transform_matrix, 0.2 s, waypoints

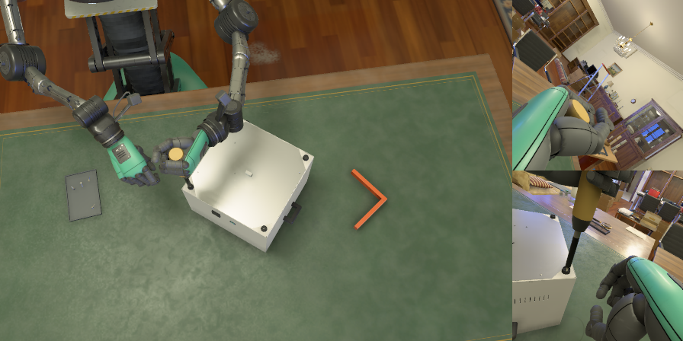R 656 113 218, 10 36 -93, 94 26 20, 2, tips 17 34 107, 18 60 108, 6 43 74, -10 40 66, -21 38 59. L 692 133 401, -1 -99 11, -100 0 -10, 0, tips 36 -63 103, 20 -36 70, 5 -34 70, -9 -33 63, -22 -32 60. Base. Camera 1095 311 1296, -36 5 -93, 14 99 0
right matrix: -0.318 0.943 0.100 0.656 0.893 0.263 0.364 0.113 0.317 0.205 -0.926 0.218; gripper: 0.002; thumb: 0.017 0.034 0.107; index: 0.018 0.060 0.108; middle: 0.006 0.043 0.074; ring: -0.010 0.040 0.066; little: -0.021 0.038 0.059
left matrix: -0.096 -0.995 -0.012 0.692 0.115 0.001 -0.993 0.133 0.989 -0.097 0.114 0.401; gripper: 0.000; thumb: 0.036 -0.063 0.103; index: 0.020 -0.036 0.070; middle: 0.005 -0.034 0.070; ring: -0.009 -0.033 0.063; little: -0.022 -0.032 0.060
base: 0.000 0.000 0.000

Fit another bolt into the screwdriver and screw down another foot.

right thumb: 0.017 0.035 0.107; ring: -0.010 0.041 0.066
left matrix: -0.096 -0.995 -0.013 0.692 0.114 0.002 -0.993 0.134 0.989 -0.097 0.114 0.403; thumb: 0.035 -0.065 0.102; index: 0.021 -0.044 0.057; middle: 0.005 -0.045 0.061; ring: -0.009 -0.042 0.055; little: -0.023 -0.041 0.049
